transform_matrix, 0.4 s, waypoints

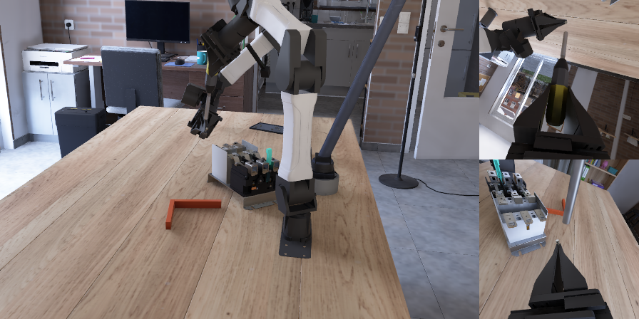R 352 -73 894, 0 91 -42, 87 21 45, 1. L 312 -6 1081, 69 -36 -63, 30 93 -20, 30. Camera 65 1336 1302, 12 -94 -33, -99 -14 3
right matrix: -0.493 0.870 0.000 0.352 0.365 0.207 0.908 -0.073 0.790 0.447 -0.420 0.894; gripper: 0.001
left matrix: -0.657 0.304 0.690 0.312 0.048 0.931 -0.363 -0.006 -0.753 -0.205 -0.626 1.081; gripper: 0.030

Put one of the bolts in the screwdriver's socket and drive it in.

right matrix: -0.249 0.968 0.004 0.349 0.443 0.110 0.890 -0.067 0.861 0.224 -0.457 0.911; gripper: 0.000
left gripper: 0.020
